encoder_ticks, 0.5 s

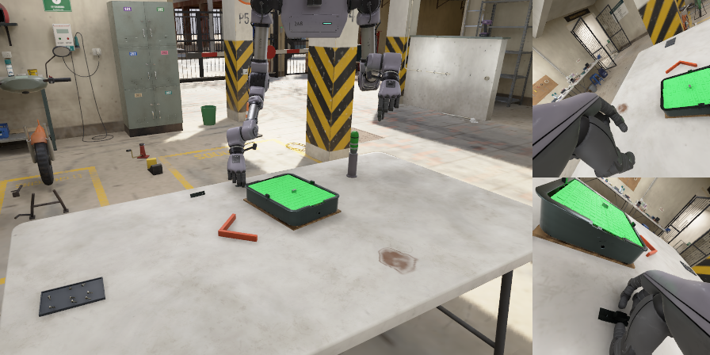R joints -7 4 67 24 -24 -28, 366 -283 -1, 0 0 -100, 98 19 0, 11, tips 15 28 108, 22 64 109, 5 44 74, -11 40 66, -27 37 59. L joints -14 7 130 11 -74 -4, 399 270 319, 9 -2 -100, -98 17 -9, 18, tips 15 -23 124, 23 -70 126, 5 -44 74, -11 -40 66, -27 -38 59. Torso joints 676. Base. Camera 1881 13 641, -92 -11 -37, -12 99 -1
1968,2097,2805,2323,1769,1725,11,15,28,108,22,64,109,5,44,74,-11,40,66,-27,37,59,1885,2128,3533,2172,1206,1998,18,15,-23,124,23,-70,126,5,-44,74,-11,-40,66,-27,-38,59,676,0,0,2048

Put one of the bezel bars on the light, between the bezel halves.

1970,2097,2797,2328,1774,1719,9,16,30,108,22,64,110,5,44,74,-12,40,65,-27,37,59,1885,2129,3533,2173,1206,1999,18,14,-23,124,22,-69,126,5,-44,74,-11,-40,66,-27,-38,59,676,0,0,2048
